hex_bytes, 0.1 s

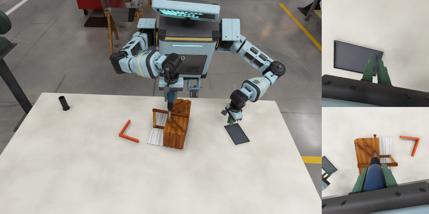R 47 730 770, 0 100 0, -100 0 5, 34. L 424 1002 846, 0 100 0, -28 0 96, 11. Base. Camera 1823, 0 71 70, 100 0 0

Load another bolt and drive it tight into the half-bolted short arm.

80380A80D800800800FE9800800800800800800E60800800800
